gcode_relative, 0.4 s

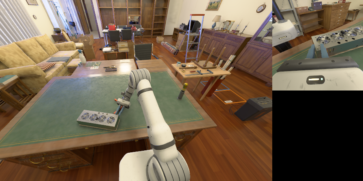R 445 233 84, -82 50 -29, 52 85 1, 19. Base. Camera 7 140 709, 74 -9 -66, -12 -99 0

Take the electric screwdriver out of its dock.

G91 G1 X16.6 Y-10.6 Z10.0
